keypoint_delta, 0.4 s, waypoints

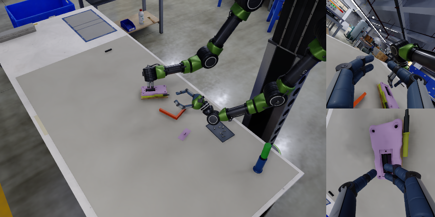R -85 1139 1303, -3 95 32, 6 32 -95, 16, tips 0 -17 145, 12 16 147, -12 15 147. L 81 1046 1074, -97 -22 7, 18 -56 81, 30, tips 0 24 146, 12 -23 147, -12 -23 147. Base. Camera 1995, 0 73 69, 100 0 0

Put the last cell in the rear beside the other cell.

R501499499500502495500499504t500500500i500500500m500500500 L501499499t500500500i500500500m500500500 B500490500
